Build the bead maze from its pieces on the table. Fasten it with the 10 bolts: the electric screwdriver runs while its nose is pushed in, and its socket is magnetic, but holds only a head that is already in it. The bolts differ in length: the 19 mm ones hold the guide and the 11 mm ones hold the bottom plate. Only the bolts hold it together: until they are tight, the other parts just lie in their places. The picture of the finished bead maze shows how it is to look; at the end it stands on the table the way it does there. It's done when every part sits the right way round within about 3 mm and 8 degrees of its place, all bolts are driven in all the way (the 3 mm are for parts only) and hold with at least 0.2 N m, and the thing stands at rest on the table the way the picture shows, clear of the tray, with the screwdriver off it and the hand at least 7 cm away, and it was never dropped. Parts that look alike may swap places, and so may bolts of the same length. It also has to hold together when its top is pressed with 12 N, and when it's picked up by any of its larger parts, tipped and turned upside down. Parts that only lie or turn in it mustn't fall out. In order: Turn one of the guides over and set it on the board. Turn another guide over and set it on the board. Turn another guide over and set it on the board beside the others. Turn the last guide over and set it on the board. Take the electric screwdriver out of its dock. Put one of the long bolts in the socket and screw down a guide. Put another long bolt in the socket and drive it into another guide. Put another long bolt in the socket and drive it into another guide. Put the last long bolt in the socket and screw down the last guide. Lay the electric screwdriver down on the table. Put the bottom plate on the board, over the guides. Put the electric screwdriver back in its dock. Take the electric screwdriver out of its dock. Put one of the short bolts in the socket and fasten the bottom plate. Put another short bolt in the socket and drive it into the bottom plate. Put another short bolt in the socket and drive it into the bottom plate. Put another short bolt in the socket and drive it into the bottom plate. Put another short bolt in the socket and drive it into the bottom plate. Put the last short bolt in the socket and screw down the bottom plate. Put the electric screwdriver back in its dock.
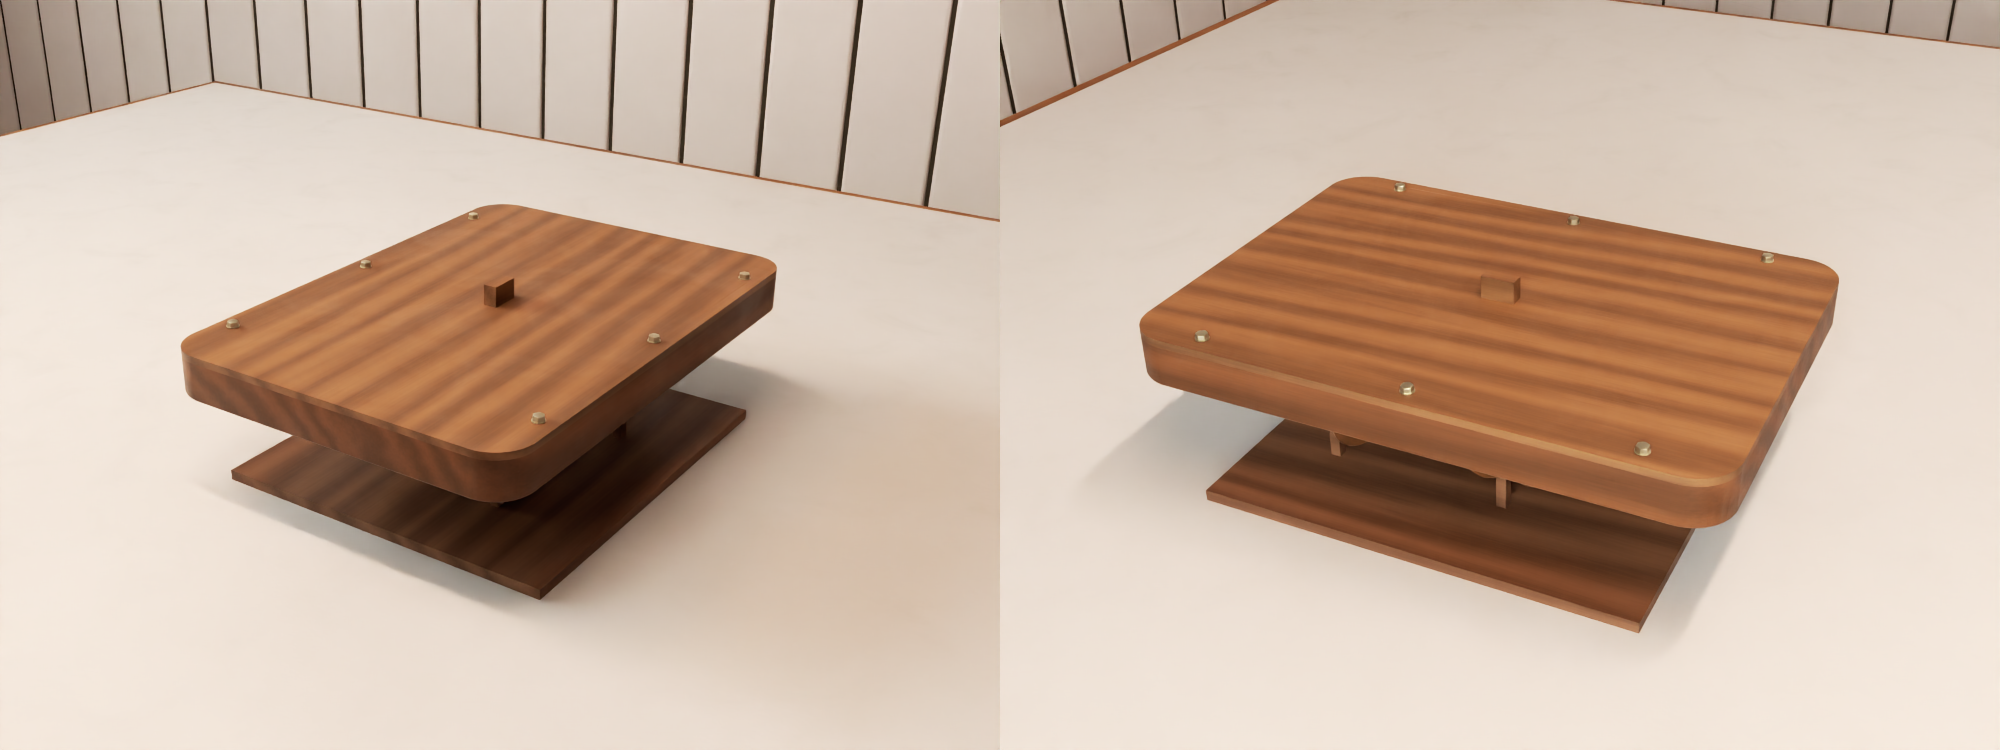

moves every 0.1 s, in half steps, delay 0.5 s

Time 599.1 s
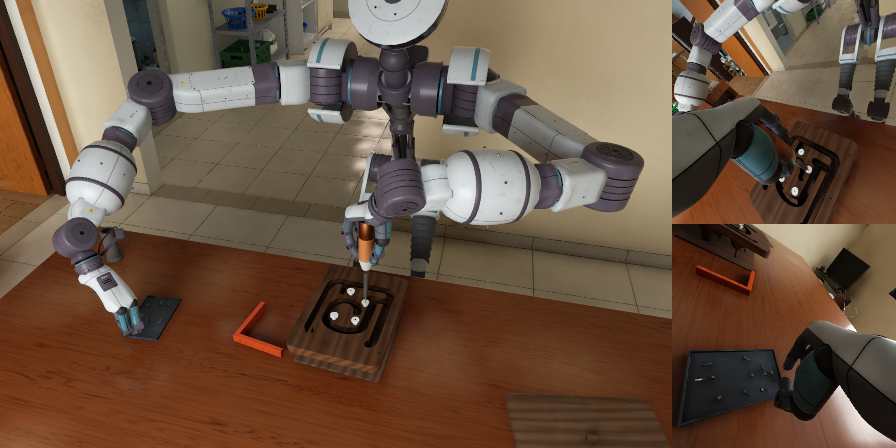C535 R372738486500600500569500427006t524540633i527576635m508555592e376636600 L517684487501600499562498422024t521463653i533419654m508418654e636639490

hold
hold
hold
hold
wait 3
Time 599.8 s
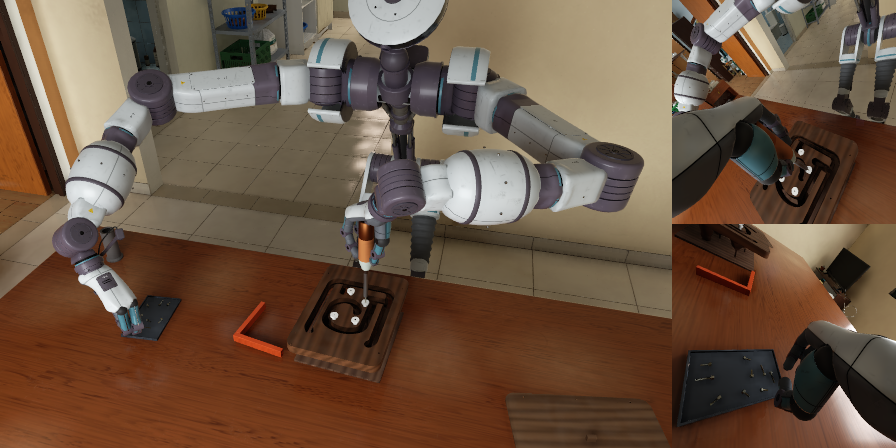C535 R372738486500600500569500427006t524540633i527576635m508555592e376636600 L517684487501600499562498422024t521463653i533419654m508418654e636639490

hold
L501500497
L500500496
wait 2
L502500499
L503500501
hold
L501500502
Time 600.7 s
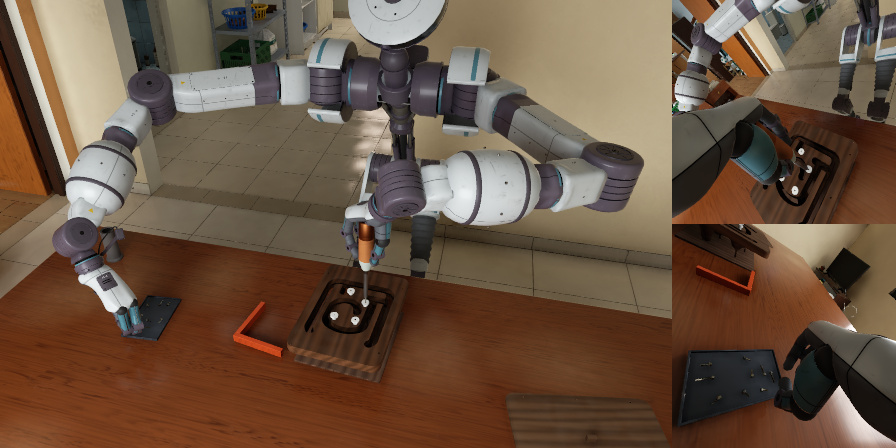C535 R372738486500600500569500427006t524540633i527576635m508555592e376636600 L517684486501600499562498422024t521463653i533419654m508417654e636639490

L499498503
hold
L496500502
hold
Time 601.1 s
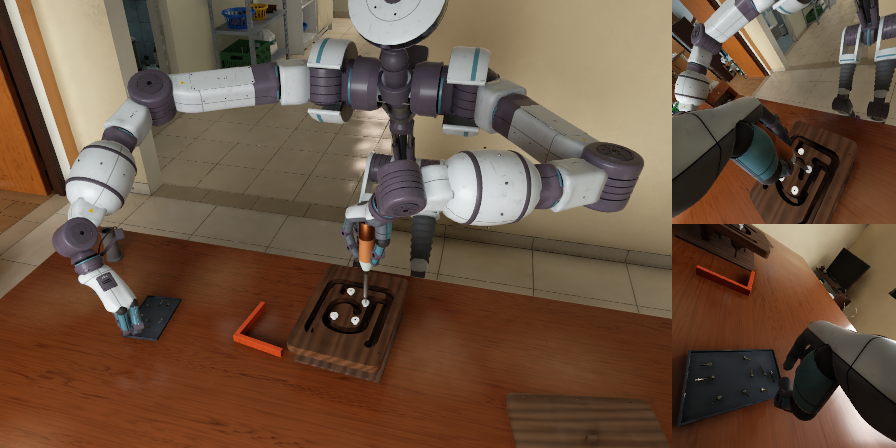C535 R372738486500600500569500427006t524540633i527576635m508555592e376636600 L517684487501600499562498422024t521463653i533419654m508417654e636639490

L497500499
L498498496
L500500496
L500500496
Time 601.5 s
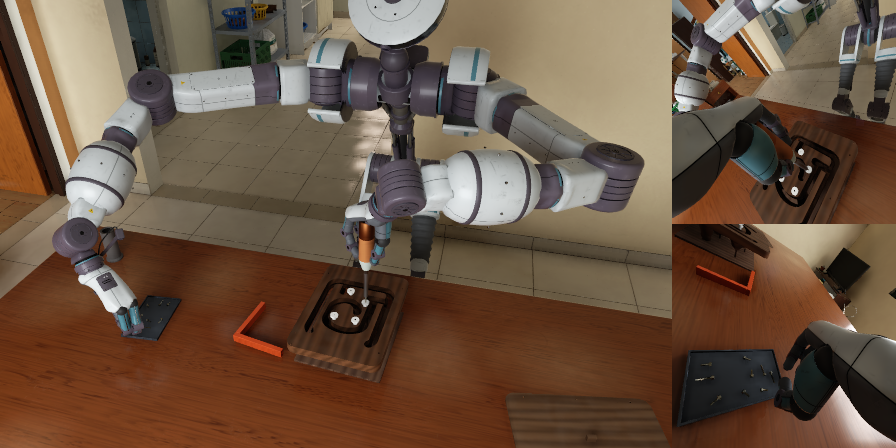C535 R372738486500600500569500427006t524540633i527576635m508555592e376636600 L517684487501600499562498422024t521463653i533419654m508418654e636639490

L503500496
L504500500
hold
L504498503
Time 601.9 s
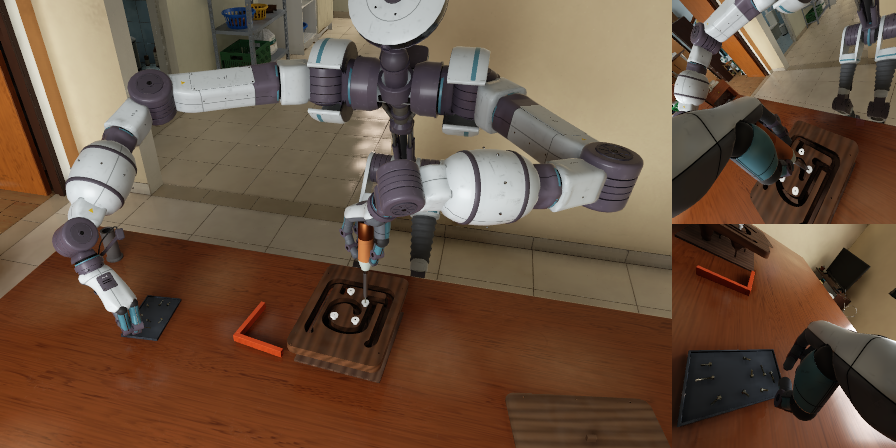C535 R372738486500600500569500427006t524540633i527576635m508555592e376636600 L516684487501600499562498422024t521463653i533419654m508418654e636639490

L502498504
L500500504
L498500505
L497500504
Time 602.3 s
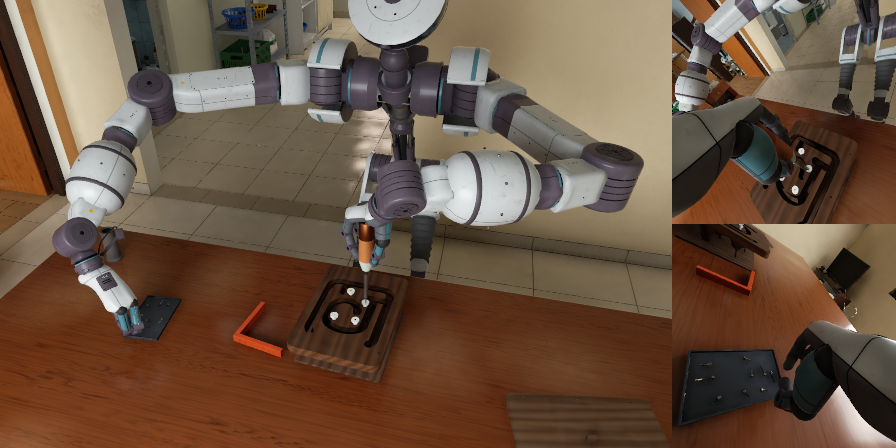C535 R372738486500600500569500427006t524540633i527576635m508555592e376636600 L517684486501600499562498422024t521463653i533419654m508418654e636640490

L495500503
L495498498
L496500495
L497500495
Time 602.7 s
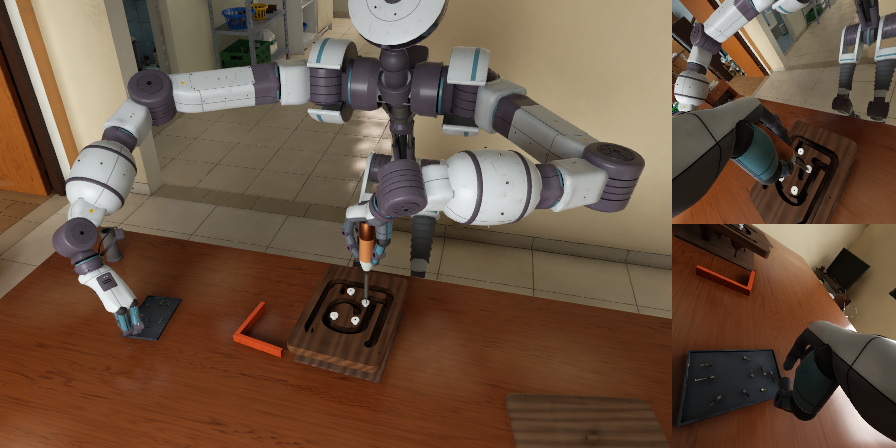C535 R372738486500600500569500427006t524540633i527576635m508555592e376636600 L517684487501600498562498422024t521463653i533419654m508418654e637640490

L500498496
L503500496
L505500497
L504498500
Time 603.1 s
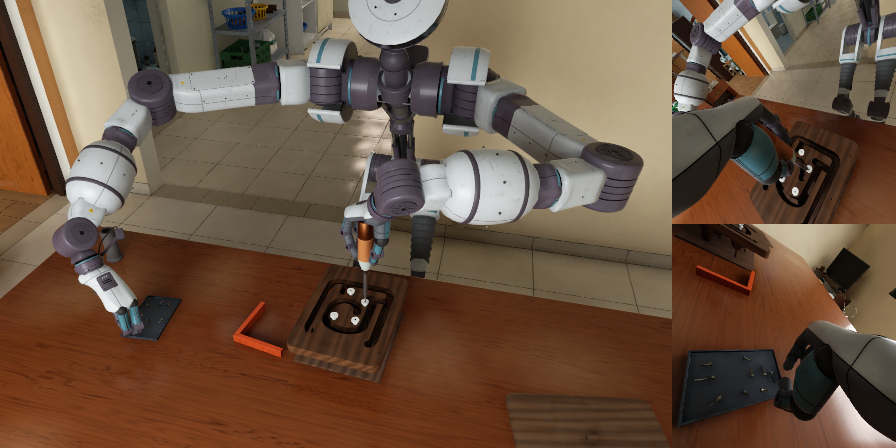C535 R372738486500600500569500427006t524540633i527576635m508555592e376636600 L516684487502600498562498422024t521463653i533419654m508417654e636639490

L502498504
hold
L499498503
hold
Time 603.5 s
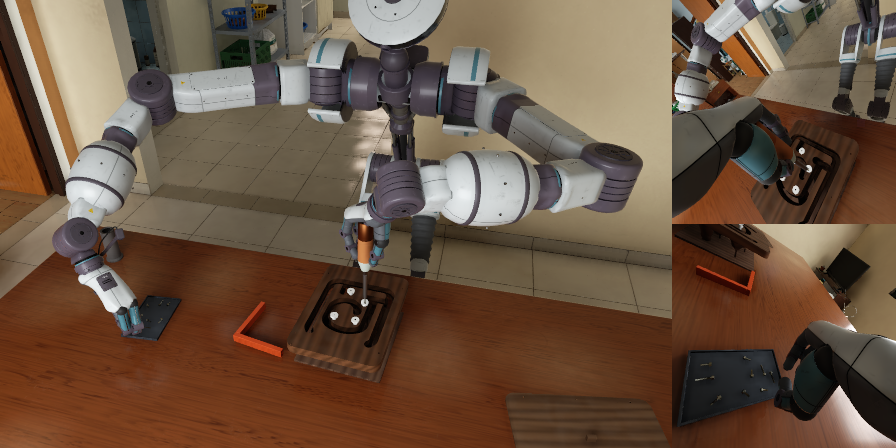C535 R372738486500600500569500427006t524540633i527576635m508555592e376636600 L516684486501600499562498422024t521463653i533419654m508418654e636640490

hold
hold
hold
L501494502
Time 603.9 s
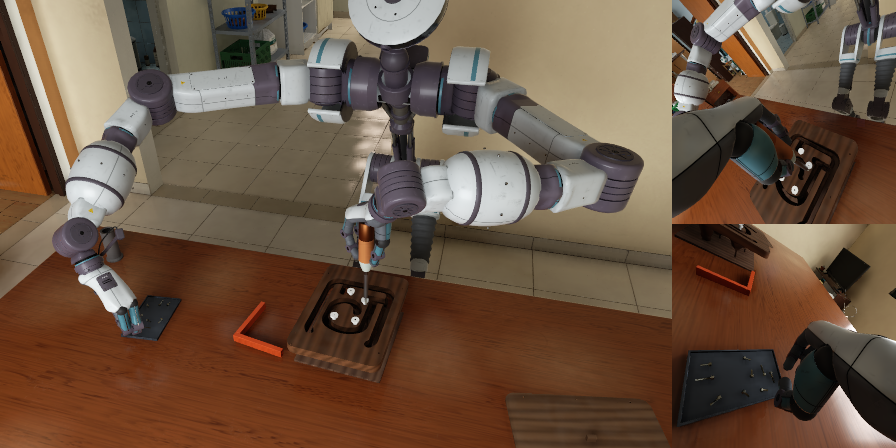C535 R372738486500600500569500427006t524540633i527576635m508555592e376636600 L517684486501600499562498422024t521463653i533419654m508417654e636640490

L501490502
L501490502
L500494500
hold
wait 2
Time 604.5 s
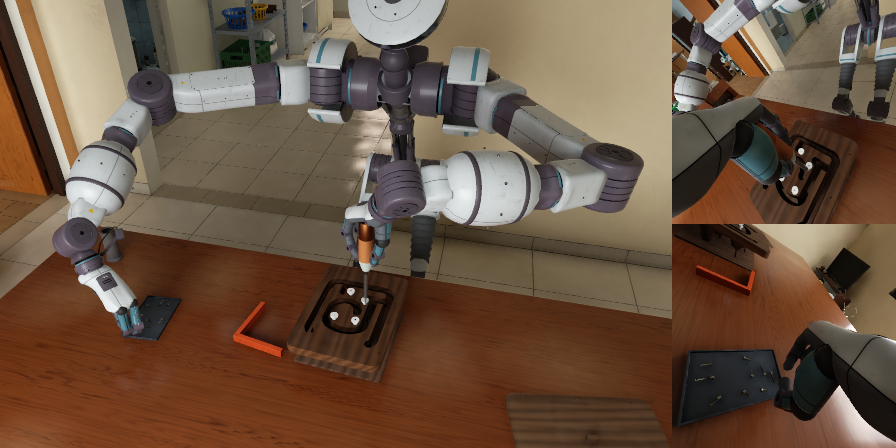C535 R372738486500600500569500427006t524540633i527576635m508555592e376636600 L517684487501600499562498422024t521463653i533419654m508417654e636640490

hold
hold
hold
hold
